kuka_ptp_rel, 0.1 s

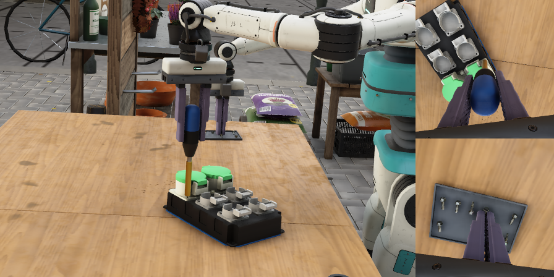R joints 60 44 -76 64 76 -75 -92, 530 -360 775, -1 3 -100, -93 -36 0, 3. L joints 81 53 -79 79 84 -92 -39, 529 359 957, 0 -1 -100, 91 42 0, 36. Torso joints 409. Base. Camera 337 1789 1363, 10 -96 -27, -99 -12 6

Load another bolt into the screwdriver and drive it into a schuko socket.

R: GRIP(0.1)
L: PTP_REL {A1 -0.12, A2 -0.02, A3 -0.02, A4 -0.06, A5 -0.05, A6 0.13, A7 -0.03}
L: GRIP(0.3)
